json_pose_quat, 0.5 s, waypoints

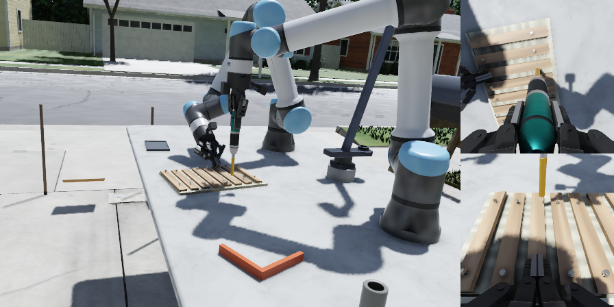R 450 -119 37, -15 84 -52, 98 18 0, 0. L 434 20 214, 0 0 -100, 0 100 0, 30. Camera 846 1185 443, -31 -91 -26, -95 31 7
{"right": {"position": [0.450, -0.119, 0.037], "rotation": [0.376, -0.560, -0.669, -0.313], "gripper": 0.000}, "left": {"position": [0.434, 0.020, 0.214], "rotation": [0.000, 0.000, 1.000, 0.001], "gripper": 0.030}}

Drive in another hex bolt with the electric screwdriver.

{"right": {"position": [0.449, -0.119, 0.031], "rotation": [0.372, -0.561, -0.672, -0.310]}, "left": {"position": [0.390, 0.013, 0.214], "rotation": [0.000, -0.004, 1.000, 0.000], "gripper": 0.020}}
